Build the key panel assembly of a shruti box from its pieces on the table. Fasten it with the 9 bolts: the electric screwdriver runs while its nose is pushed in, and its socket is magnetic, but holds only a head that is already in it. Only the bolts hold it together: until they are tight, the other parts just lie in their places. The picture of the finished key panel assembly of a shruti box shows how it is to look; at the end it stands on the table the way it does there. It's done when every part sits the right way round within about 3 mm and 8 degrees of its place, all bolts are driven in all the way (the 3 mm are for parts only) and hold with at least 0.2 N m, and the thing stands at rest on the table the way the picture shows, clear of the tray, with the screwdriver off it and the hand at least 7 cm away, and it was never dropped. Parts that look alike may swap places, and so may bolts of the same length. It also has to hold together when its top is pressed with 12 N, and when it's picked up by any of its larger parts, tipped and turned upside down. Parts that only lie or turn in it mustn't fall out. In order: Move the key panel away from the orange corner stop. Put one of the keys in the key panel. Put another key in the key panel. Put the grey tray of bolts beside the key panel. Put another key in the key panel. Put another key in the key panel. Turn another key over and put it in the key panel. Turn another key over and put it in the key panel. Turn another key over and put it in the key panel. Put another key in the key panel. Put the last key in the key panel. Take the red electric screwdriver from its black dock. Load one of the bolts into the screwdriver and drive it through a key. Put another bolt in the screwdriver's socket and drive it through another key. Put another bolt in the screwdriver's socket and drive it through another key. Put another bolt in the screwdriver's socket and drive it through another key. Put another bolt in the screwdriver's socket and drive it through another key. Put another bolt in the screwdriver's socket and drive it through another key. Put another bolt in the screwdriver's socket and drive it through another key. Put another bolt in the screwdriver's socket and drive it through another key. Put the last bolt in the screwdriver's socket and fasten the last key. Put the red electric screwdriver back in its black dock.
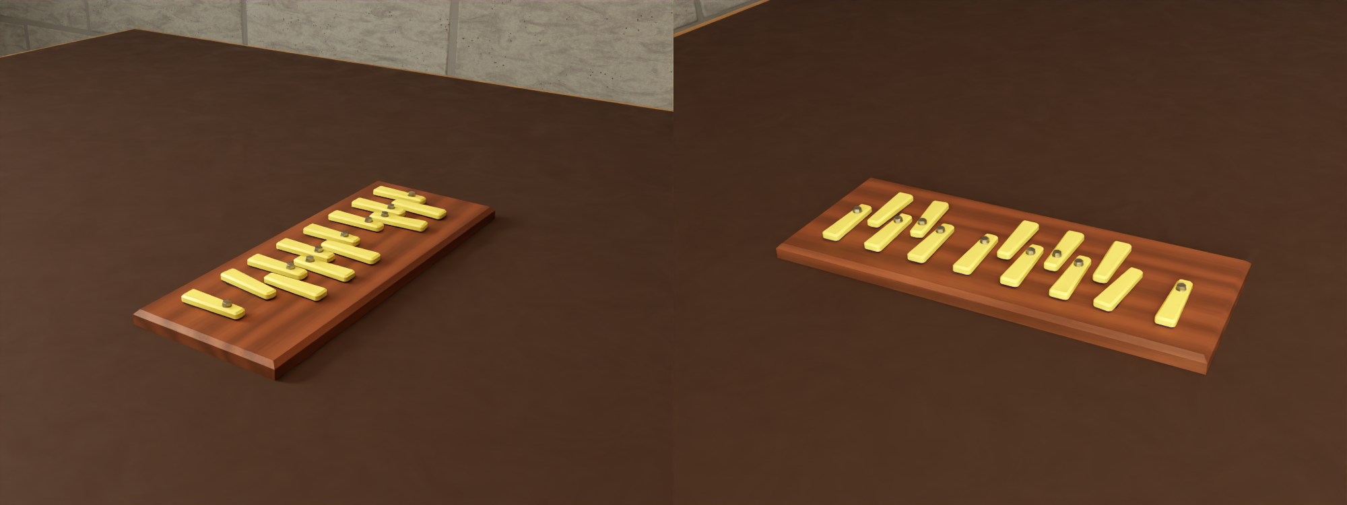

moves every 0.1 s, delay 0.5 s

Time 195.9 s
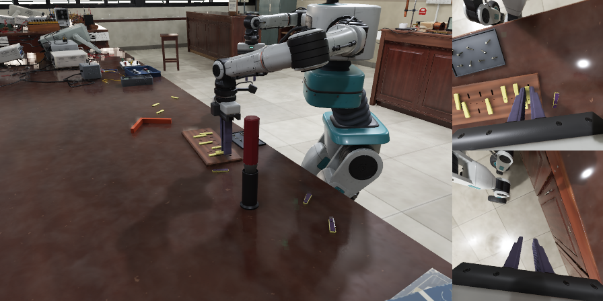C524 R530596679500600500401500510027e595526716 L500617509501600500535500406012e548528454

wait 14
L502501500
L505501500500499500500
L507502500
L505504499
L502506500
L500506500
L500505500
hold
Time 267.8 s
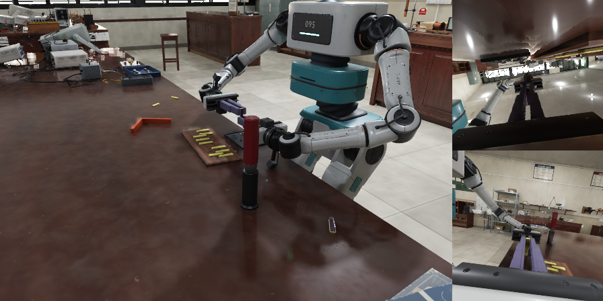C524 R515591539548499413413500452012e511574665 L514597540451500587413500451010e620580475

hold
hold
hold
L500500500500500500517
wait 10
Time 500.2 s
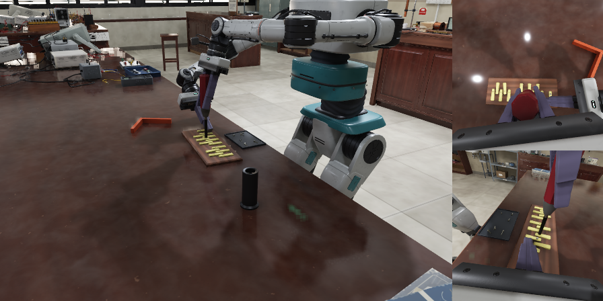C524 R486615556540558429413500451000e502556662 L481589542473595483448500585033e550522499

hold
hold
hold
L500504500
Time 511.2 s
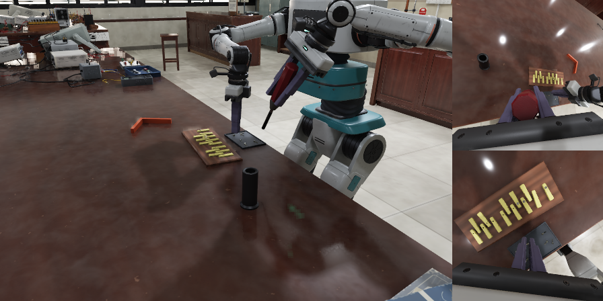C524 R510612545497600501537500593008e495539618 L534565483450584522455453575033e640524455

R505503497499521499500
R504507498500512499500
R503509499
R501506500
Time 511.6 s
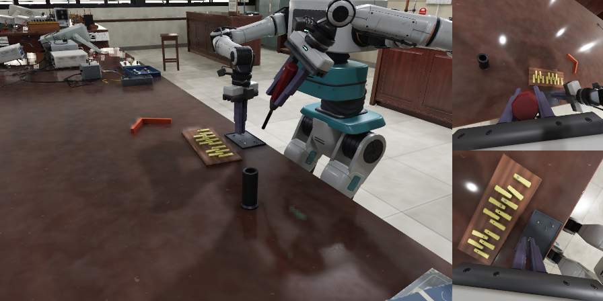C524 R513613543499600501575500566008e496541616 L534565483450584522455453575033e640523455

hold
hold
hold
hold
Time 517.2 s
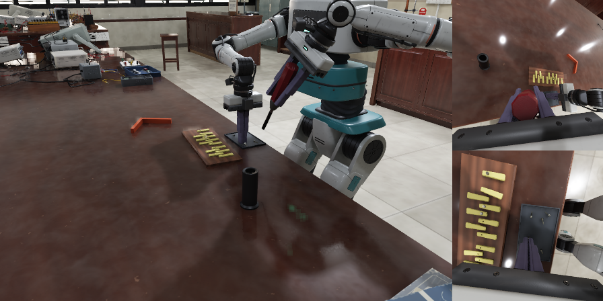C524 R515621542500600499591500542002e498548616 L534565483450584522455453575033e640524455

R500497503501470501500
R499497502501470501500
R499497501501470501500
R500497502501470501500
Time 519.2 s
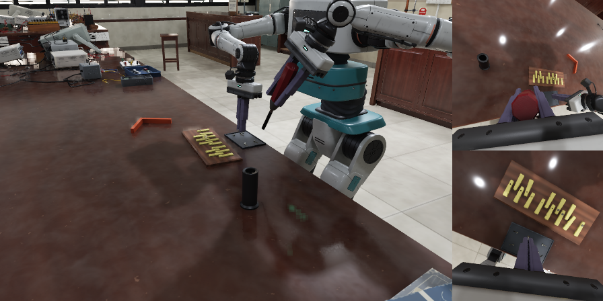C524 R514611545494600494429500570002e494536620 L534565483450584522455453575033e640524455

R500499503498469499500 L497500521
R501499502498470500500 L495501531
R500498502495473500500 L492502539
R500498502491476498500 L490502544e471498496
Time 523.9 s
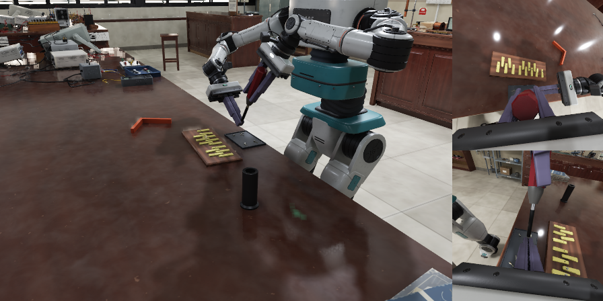C524 R514607550540562433414500449002e501550667 L520577535450583523454452575033e595529458

hold
hold
hold
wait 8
L500500501
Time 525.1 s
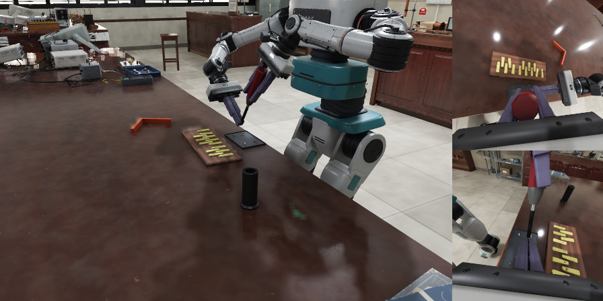C524 R514606550540562433414500449002e501550667 L520577535450583523454452575033e595529458

L500501502
L500502502
L500503502
L499504502
L499504502
L499504502
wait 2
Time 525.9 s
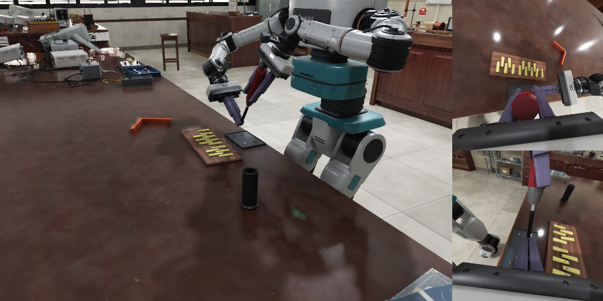C524 R514607550540562433414500449002e501550667 L520578536450583522454452575033e595529458

hold
L500501501
L500499500
L501498500
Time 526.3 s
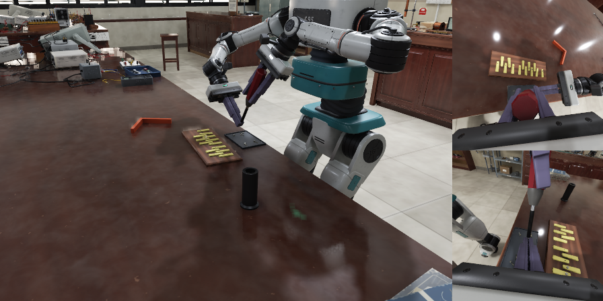C524 R514607550540563433414500449002e501550667 L520579536450583523454452575033e594530458

L501498499
L501498499
hold
hold
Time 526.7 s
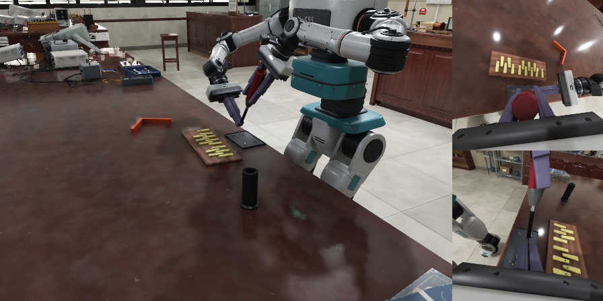C524 R514607550540563434414500449001e501550667 L519579536450583523454452575033e594530458

R500499500499500500500
hold
hold
hold
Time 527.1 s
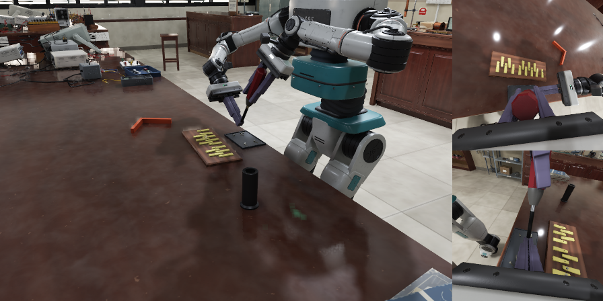C524 R514607550540563433414500449001e501550667 L520578535450583523454452575033e595529458

hold
hold
hold
hold
hold
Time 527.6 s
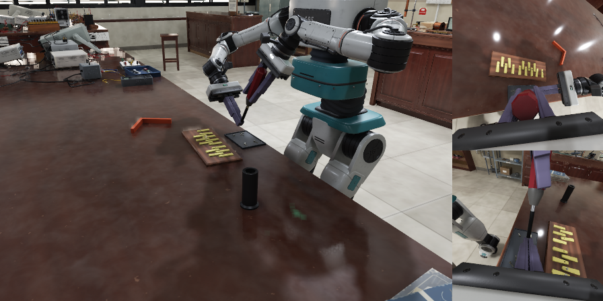C524 R514606550540562433414500449001e501550668 L520578535449583523455452575033e595529458

hold
R501500499500500500514
hold
hold
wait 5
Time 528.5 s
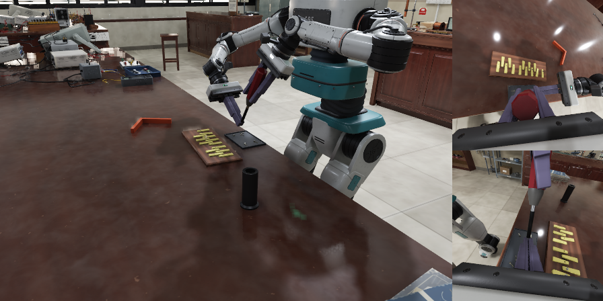C524 R514607550540562433414500449001e501550667 L520578535450583522454452575033e595529458

hold
hold
hold
hold
hold
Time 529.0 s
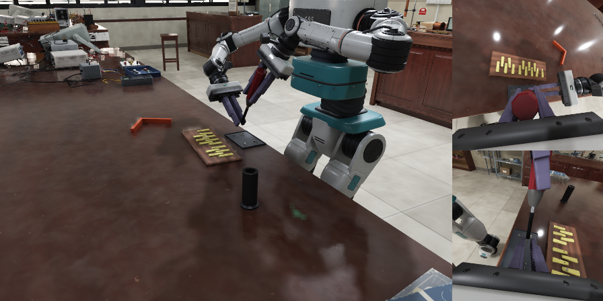C524 R515606549540562433414500449015e501550667 L520578536450583523454452575033e595529458

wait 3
R499499501 L501496499
R498497503 L502492497
R496496504 L498489496498500499500
R494496504500500500496 L490488495495500498500
R488499503499500500500 L477492499492500495500
R484501500499500499494 L466498503489500493500
R478504498499501499500 L459502506487500493500
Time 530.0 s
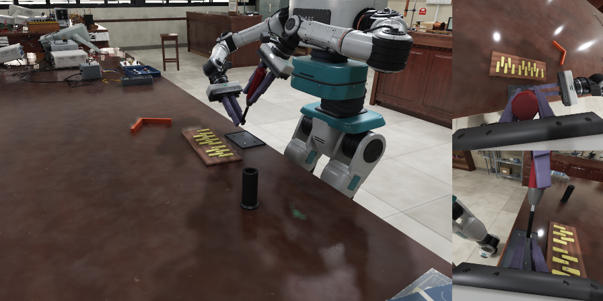C524 R514606550540562433414500449015e501550667 L520577535450583523454452575033e595529458

R473505497498501499490 L457502506486500493500
R470504497498501499500 L457502506486500493500
R469504496499501499500 L458502506486500493500
R472505496499502500500 L463503505488500493500
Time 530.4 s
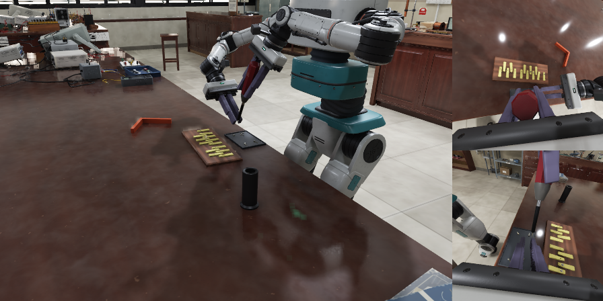C524 R510605551540562432414500449015e502549669 L513574534455588515452462579033e588525461

R477506498498502500500 L470504504490500495500
R484507499 L481507502493500498500
R490510499 L490511501497500500500
R495511498 L496513499
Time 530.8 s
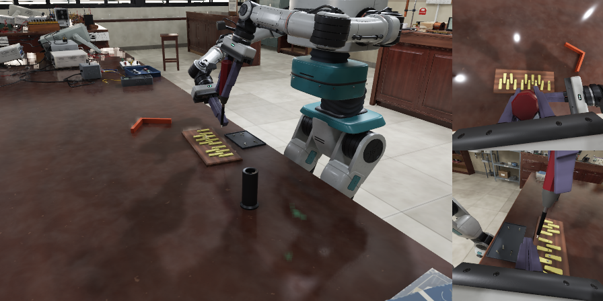C524 R498607550541559431414500449000e501552665 L495576537466594496449485585033e565519477

R498509499 L500512500
R500505500 L501508500
hold
hold
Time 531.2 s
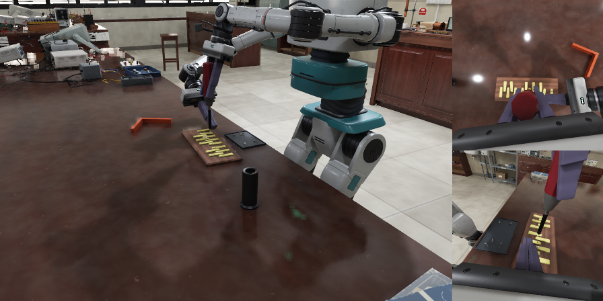C524 R490610549540557429413500451000e500554660 L484579538473595484448500586033e553516494

hold
hold
hold
R500500500
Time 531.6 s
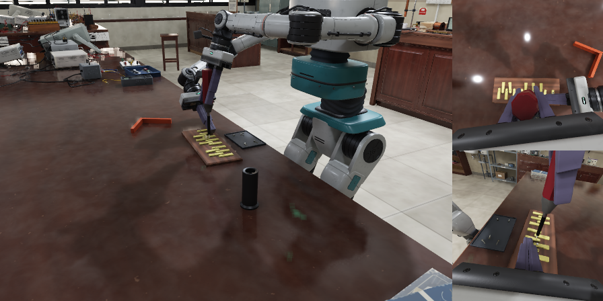C524 R489613548540558429413500451000e501556658 L483583538473595484448500586033e553519495

hold
hold
R500500500
hold
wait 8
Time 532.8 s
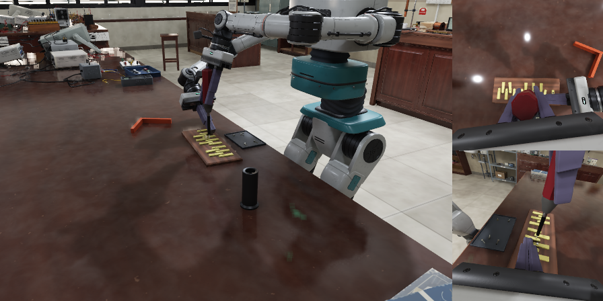C524 R489613548540558429413500451000e501556658 L483583538473595484448500586033e553519495

hold
hold
hold
hold
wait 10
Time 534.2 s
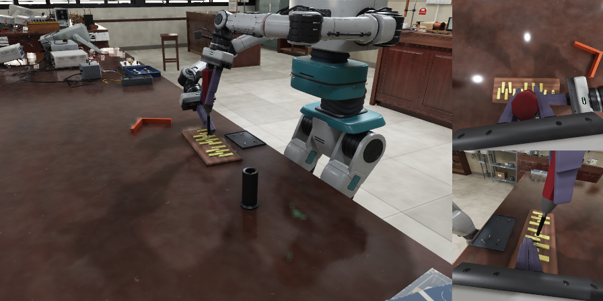C524 R489613548540558429413500451000e501556658 L483583538473595484448500586033e553519495

hold
hold
hold
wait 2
R500501500 L500500500
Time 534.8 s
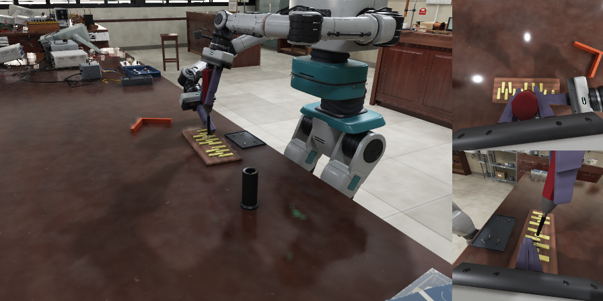C524 R489613548540558429413500451000e501556658 L483583538473595484448500586033e553519495

R500503500 L499502500
R500504500 L499503500
R500504500 L500502501
R500504499 L501501500
R501503499 L501501500
R501502500 L500501500
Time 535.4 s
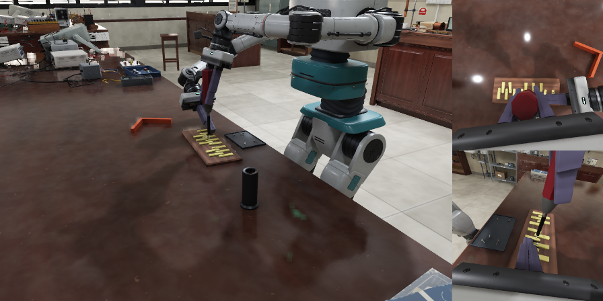C524 R489613548540558429413500451000e501556658 L483584538473595484448500586033e553519495

R500502501 L500501500
hold
hold
hold
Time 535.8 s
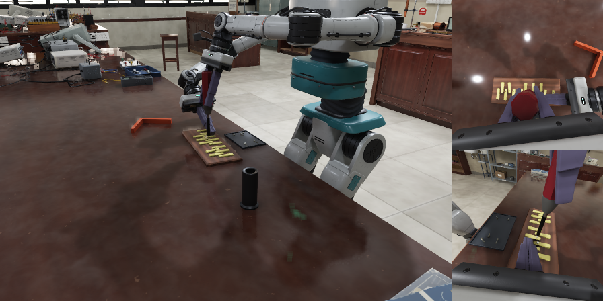C524 R489615548540558429413500451000e501557658 L483585538473595484448500586033e553520495

hold
hold
hold
hold
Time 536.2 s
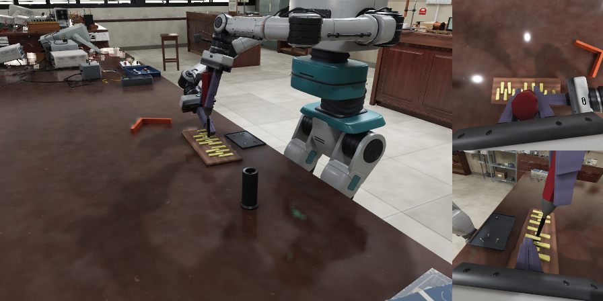C524 R489615548540557428413499451000e501557658 L483586538473595484448500586033e553520495

hold
hold
hold
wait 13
L500500500
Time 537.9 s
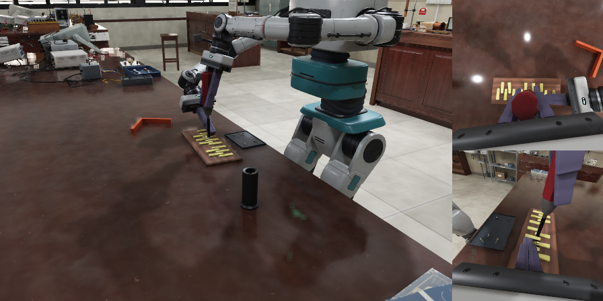C524 R489615548540557428413499451000e501557658 L483586538473595484448500586033e553520495

L500501500
L500502500
hold
L500500500
L500500500
L500501500
L500501500
hold
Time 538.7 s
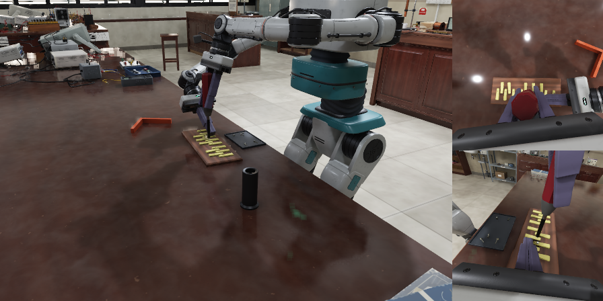C524 R489615548540557428413499451000e501557658 L483587538473595484448500586033e553521495

hold
hold
hold
hold
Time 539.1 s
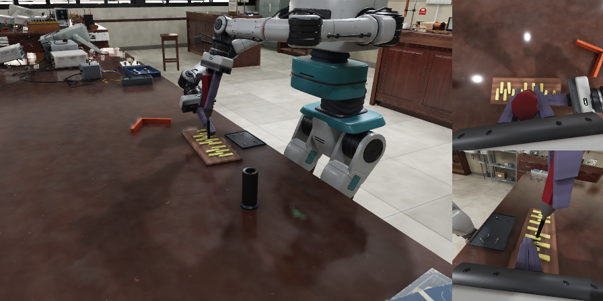C524 R489615548540557428413499451000e501557658 L483587538473595484448500586033e553521495

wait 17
L500501500
L500502500
L500504500
L500505500
L500505500
hold
hold
L500504500
hold
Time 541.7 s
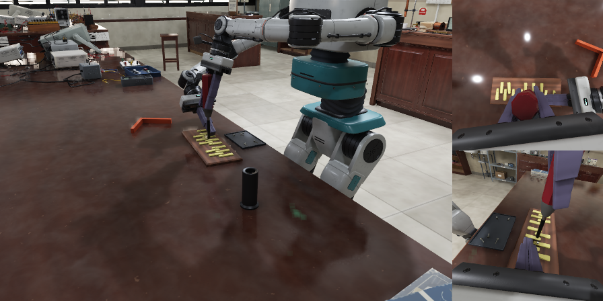C524 R489615548540557428413499451000e501557657 L483588538473595484448500586033e553521495

hold
hold
hold
L500504500
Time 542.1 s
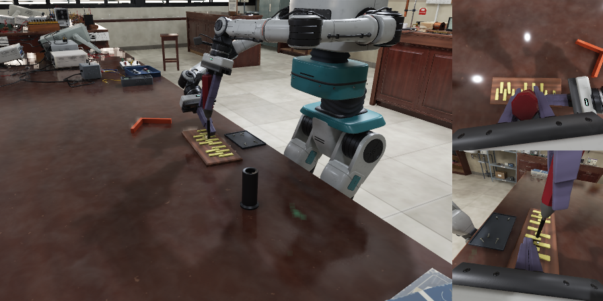C524 R489615548540557428413499451000e501557657 L483588538473595484448500586033e553522495

hold
L499504500
hold
hold
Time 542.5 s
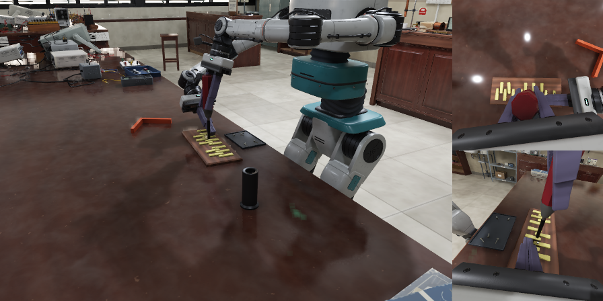C524 R489615548540557428413499451000e501557657 L483588538473595484448500586033e553522495

L500504500
hold
hold
hold
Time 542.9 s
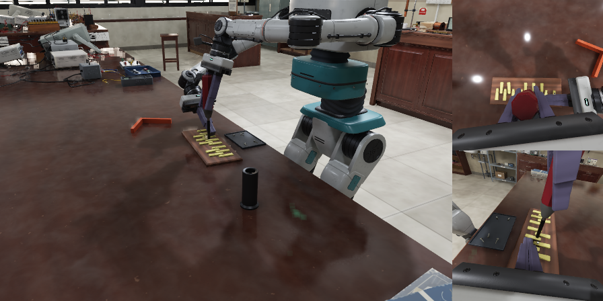C524 R489615548540557428413499451000e501557657 L483588538473595484448500586033e553522495

L500504500
hold
hold
hold
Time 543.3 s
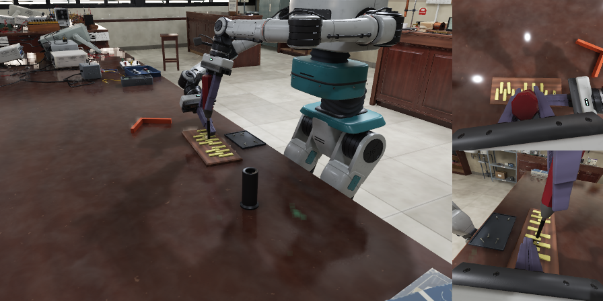C524 R489615548540557428413499451000e501557657 L483588538473595484448500586033e553522495

hold
hold
hold
hold
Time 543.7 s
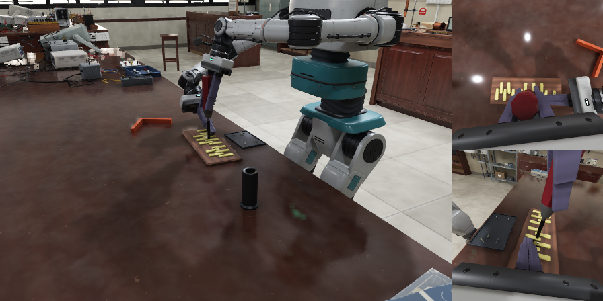C524 R489615548540557428413499451000e501557657 L483589538473595484448500586033e553522495

L500504500
hold
hold
hold
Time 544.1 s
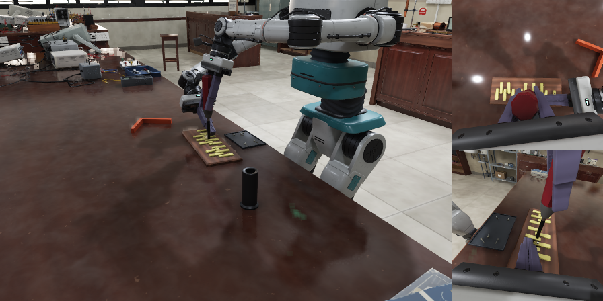C524 R489615548540557428413499451000e501557657 L483589538473595484448500586033e553522495

hold
hold
L500504500
hold
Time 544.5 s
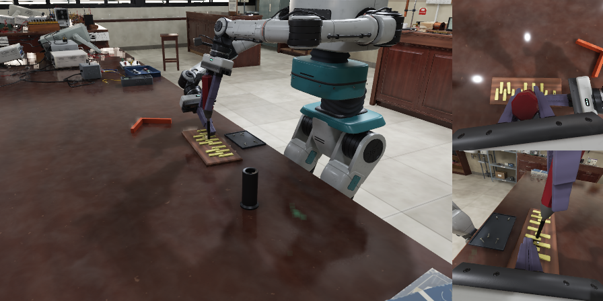C524 R489615548540557428413499451000e501557657 L483589538473595484448500586033e553522495

hold
hold
L500504500
hold
